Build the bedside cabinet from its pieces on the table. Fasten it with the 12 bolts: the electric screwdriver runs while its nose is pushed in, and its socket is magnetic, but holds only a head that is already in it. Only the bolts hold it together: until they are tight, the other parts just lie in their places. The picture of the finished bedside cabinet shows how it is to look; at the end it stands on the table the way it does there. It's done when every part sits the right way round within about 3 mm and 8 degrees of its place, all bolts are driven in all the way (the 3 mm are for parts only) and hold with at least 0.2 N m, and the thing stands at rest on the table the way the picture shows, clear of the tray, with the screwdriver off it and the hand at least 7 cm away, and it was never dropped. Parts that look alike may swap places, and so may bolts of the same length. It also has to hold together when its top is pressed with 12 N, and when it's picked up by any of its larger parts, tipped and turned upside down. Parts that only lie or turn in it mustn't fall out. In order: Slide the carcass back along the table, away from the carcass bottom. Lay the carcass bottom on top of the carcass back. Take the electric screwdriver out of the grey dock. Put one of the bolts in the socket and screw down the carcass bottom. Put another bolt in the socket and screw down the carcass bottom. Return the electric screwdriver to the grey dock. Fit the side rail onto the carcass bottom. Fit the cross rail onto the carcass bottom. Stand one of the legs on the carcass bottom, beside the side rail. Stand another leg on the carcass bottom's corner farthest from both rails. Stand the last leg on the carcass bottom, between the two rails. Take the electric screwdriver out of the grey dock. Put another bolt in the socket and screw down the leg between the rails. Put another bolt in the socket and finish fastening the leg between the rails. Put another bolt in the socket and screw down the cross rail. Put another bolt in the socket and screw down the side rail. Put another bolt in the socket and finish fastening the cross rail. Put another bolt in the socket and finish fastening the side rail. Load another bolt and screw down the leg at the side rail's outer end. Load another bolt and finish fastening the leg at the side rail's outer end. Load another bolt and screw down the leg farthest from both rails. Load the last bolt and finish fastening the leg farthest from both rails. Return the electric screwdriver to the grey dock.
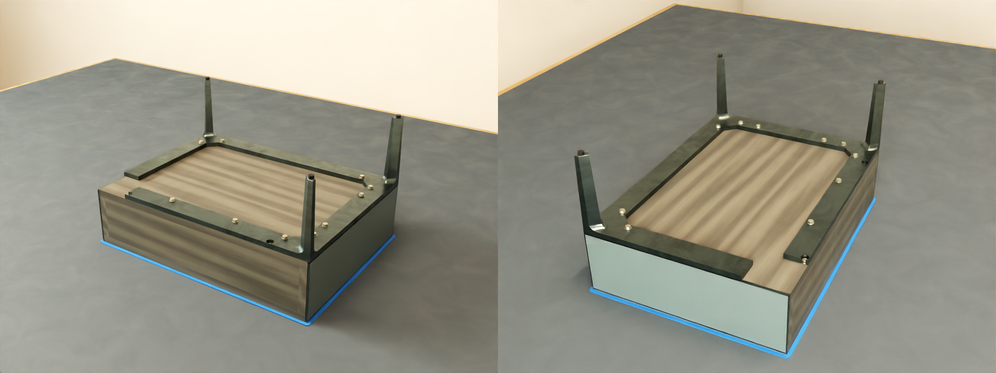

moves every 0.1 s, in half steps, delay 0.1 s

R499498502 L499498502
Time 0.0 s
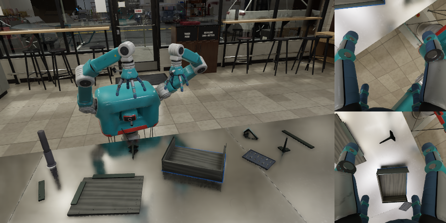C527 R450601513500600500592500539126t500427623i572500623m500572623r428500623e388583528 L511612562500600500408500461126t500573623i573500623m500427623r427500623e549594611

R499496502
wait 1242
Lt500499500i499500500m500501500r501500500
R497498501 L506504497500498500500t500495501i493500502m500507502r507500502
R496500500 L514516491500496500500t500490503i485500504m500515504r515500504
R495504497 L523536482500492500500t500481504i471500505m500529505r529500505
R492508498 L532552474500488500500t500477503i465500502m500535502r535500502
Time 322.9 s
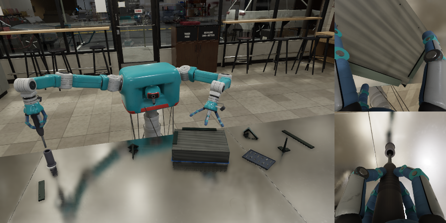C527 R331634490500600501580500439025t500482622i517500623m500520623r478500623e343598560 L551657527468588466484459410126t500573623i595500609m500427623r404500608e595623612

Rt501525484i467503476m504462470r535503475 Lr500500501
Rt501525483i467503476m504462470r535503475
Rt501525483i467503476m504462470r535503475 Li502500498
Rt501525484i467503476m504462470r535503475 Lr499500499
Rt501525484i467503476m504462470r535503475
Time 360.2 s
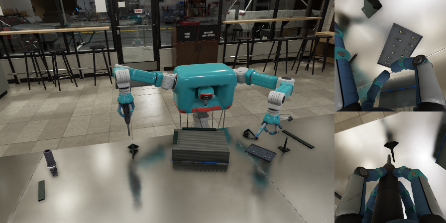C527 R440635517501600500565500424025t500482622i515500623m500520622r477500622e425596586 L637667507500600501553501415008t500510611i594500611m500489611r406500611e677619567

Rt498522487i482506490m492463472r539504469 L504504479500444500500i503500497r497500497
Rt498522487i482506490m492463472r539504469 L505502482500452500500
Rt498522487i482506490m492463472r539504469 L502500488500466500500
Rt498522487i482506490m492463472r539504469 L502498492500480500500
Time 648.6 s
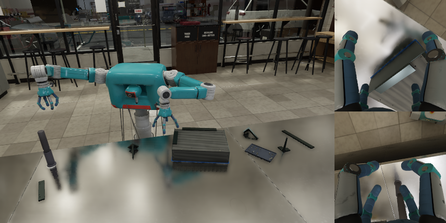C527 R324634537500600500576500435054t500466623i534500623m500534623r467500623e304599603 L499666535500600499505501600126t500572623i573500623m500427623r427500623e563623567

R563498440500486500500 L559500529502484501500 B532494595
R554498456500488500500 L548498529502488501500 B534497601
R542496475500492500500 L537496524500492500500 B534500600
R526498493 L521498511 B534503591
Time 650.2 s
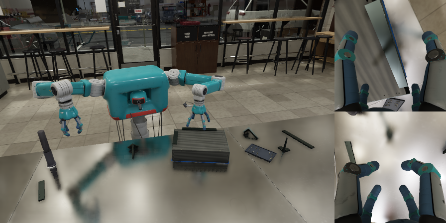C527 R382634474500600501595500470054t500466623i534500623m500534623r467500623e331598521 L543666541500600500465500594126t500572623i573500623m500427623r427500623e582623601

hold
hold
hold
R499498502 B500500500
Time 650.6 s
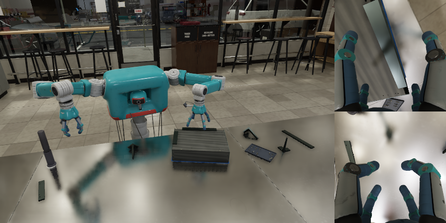C527 R382634474500600501595500470054t500466623i534500623m500534623r467500623e331598521 L543666541500600500465500594126t500572623i573500623m500427623r427500623e582623602

hold
hold
hold
hold
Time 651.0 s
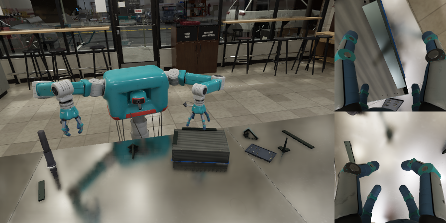C527 R382634474500600501595500470054t500466623i534500623m500534623r467500623e331598522 L543666542500600500465500594126t500572623i573500623m500427623r427500623e582623602

hold
hold
hold
hold
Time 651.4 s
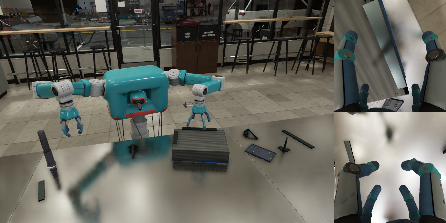C527 R382634473500600501595500470054t500466623i534500623m500534623r467500623e331598521 L543666542500600500465500594126t500572623i573500623m500427623r427500623e582623602

hold
hold
hold
hold
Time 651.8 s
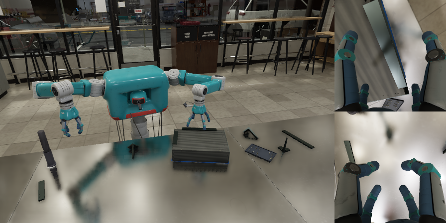C527 R382634474500600501595500470054t500466623i534500623m500534623r467500623e331598521 L543666542500600500465500594126t500572623i573500623m500427623r427500623e582623602

hold
hold
hold
hold
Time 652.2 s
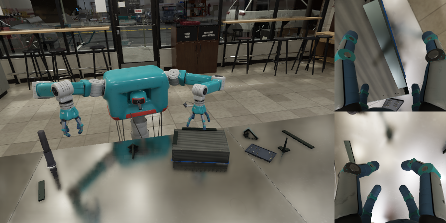C527 R382634474500600501595500470054t500466623i534500623m500534623r467500623e331598521 L543666542500600500465500594126t500572623i573500623m500427623r427500623e582623602

hold
hold
hold
hold
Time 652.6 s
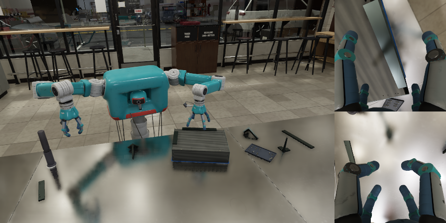C527 R382634474500600501595500470054t500466623i534500623m500534623r467500623e331598521 L543666542500600500465500594126t500572623i573500623m500427623r427500623e582623602

hold
hold
hold
hold
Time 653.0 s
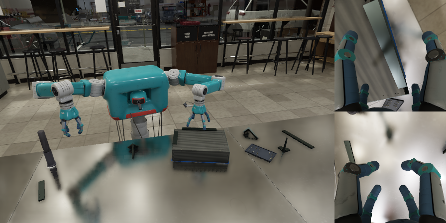C527 R382634474500600501595500470054t500466623i534500623m500534623r467500623e331598521 L543666542500600500465500594126t500572623i573500623m500427623r427500623e582623602

hold
hold
hold
hold
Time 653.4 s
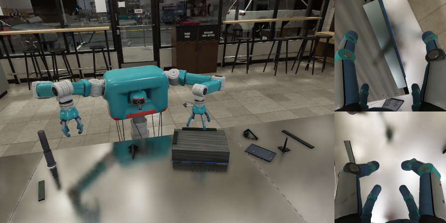C527 R382634474500600501595500470054t500466623i534500623m500534623r467500623e331598521 L543666542500600500465500594126t500572623i573500623m500427623r427500623e582623602

hold
hold
hold
hold
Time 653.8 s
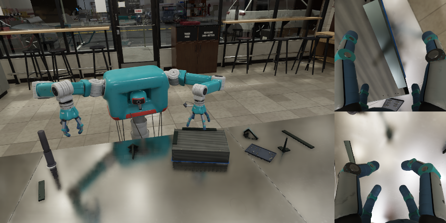C527 R382634474500600501595500470054t500466623i534500623m500534623r467500623e331598521 L543666542500600500465500594126t500572623i573500623m500427623r427500623e582623602

hold
hold
hold
hold
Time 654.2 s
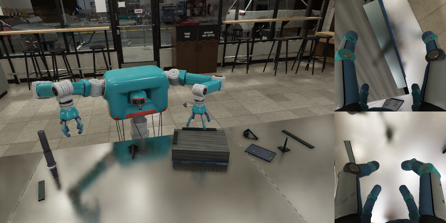C527 R382634474500600501595500470054t500466623i534500623m500534623r467500623e331598521 L543666542500600500465500594126t500572623i573500623m500427623r427500623e582623602

hold
hold
hold
hold
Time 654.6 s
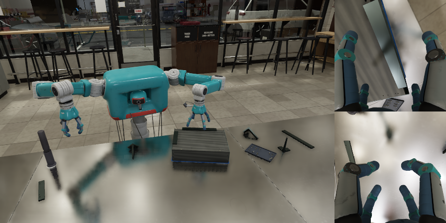C527 R382634474500600501595500470054t500466623i534500623m500534623r467500623e331598521 L543666542500600500465500594126t500572623i573500623m500427623r427500623e582623602

hold
hold
R495502497
R489510492
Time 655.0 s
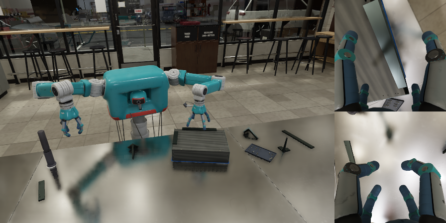C527 R382634473500600501595500470054t500466623i534500623m500534623r467500623e331598521 L543666542500600500465500594126t500572623i573500623m500427623r427500623e582623602

R477524479
R464538465
R453550455
R444558453
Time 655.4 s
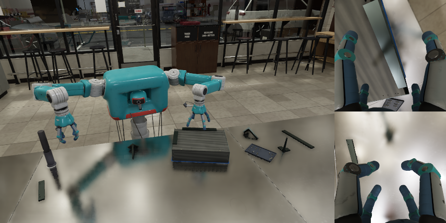C527 R375643466500600501595500470054t500466623i534500623m500534623r467500623e330601521 L543666542500600500465500594126t500572623i573500623m500427623r427500623e582623602

R441560453
R442558456
R441558458
R437560456
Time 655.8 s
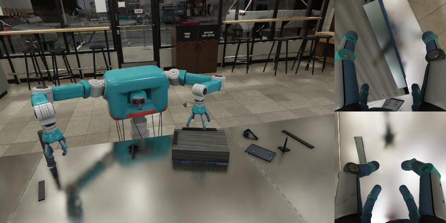C527 R362657455500600501595500470054t500466623i534500623m500534623r467500623e330607520 L543666542500600500465500594126t500572623i573500623m500427623r427500623e582623602

R440558455498500499500
R444554455
R451552456
R454552458
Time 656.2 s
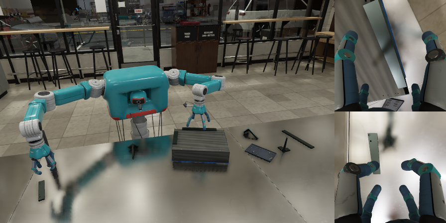C527 R350670445501600501595500470054t500466623i534500623m500534623r467500623e334614516 L543666542500600500465500594126t500572623i573500623m500427623r427500623e582623602

R464540465
R474524477
R486510488
hold
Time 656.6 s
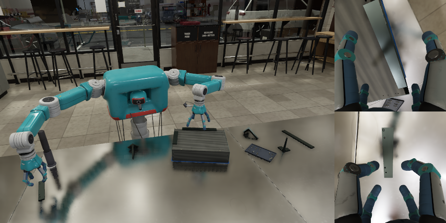C527 R344677439501600501595500470054t500466623i534500623m500534623r467500623e341619512 L543666541500600500465500594126t500572623i573500623m500427623r427500623e582623602

L499498502
R499496502
hold
hold
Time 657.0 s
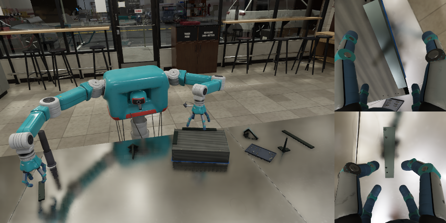C527 R343677439500600500595500470054t500466623i534500623m500534623r467500623e341619512 L543666541500600500465500594126t500572623i573500623m500427623r427500623e582623602

hold
hold
hold
hold
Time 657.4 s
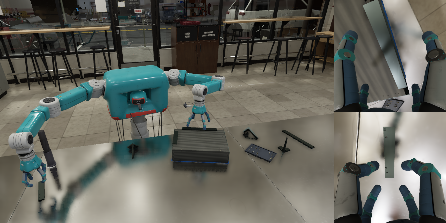C527 R343677439500600500595500470054t500466623i534500623m500534623r467500623e341619512 L543666542500600500465500594126t500572623i573500623m500427623r427500623e582623602

hold
hold
hold
hold
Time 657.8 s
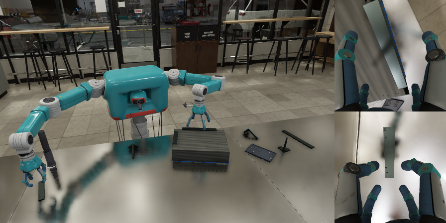C527 R344677439500600500595500470054t500466623i534500623m500534623r467500623e341619512 L543666541500600500465500594126t500572623i573500623m500427623r427500623e582623602

hold
hold
hold
hold
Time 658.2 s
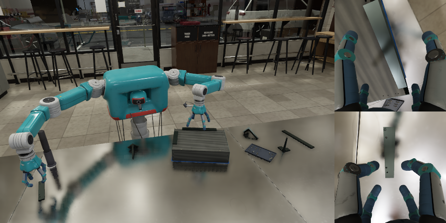C527 R343677439500600500595500470054t500466623i534500623m500534623r467500623e341619512 L543666541500600500465500594126t500572623i573500623m500427623r427500623e582623602

hold
hold
hold
hold
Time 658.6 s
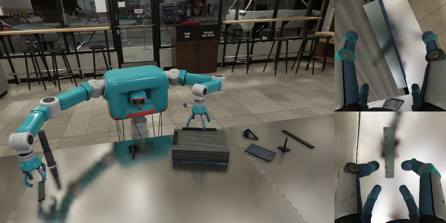C527 R343677439500600500595500470054t500466623i534500623m500534623r467500623e341619512 L543666541500600500465500594126t500572623i573500623m500427623r427500623e582623602

hold
hold
hold
hold
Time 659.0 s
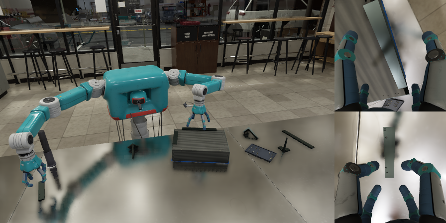C527 R344677439500600500595500470054t500466623i534500623m500534623r467500623e341619512 L543666541500600500465500594126t500572623i573500623m500427623r427500623e582623602

hold
hold
hold
hold
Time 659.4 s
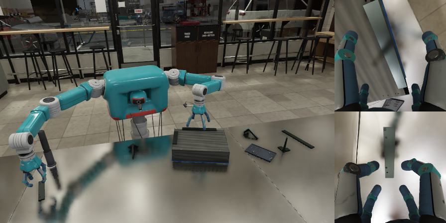C527 R344677439500600500595500470054t500466623i534500623m500534623r467500623e341619512 L543666541500600500465500594126t500572623i573500623m500427623r427500623e582623602

hold
R499498502
R498502504
R496508503
